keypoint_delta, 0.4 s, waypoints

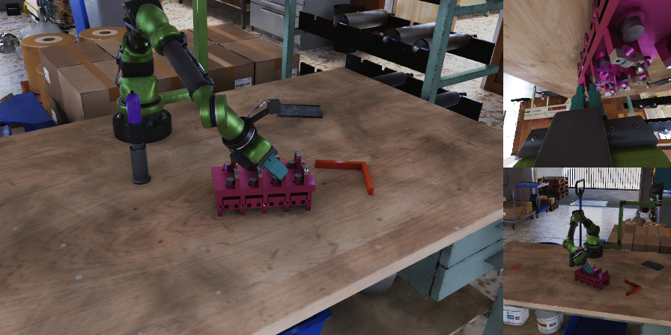R 68 519 906, 59 74 32, -50 3 86, 11. Camera 631, 1 49 87, 100 -2 0

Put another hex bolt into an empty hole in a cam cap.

R500494500502500496498500504
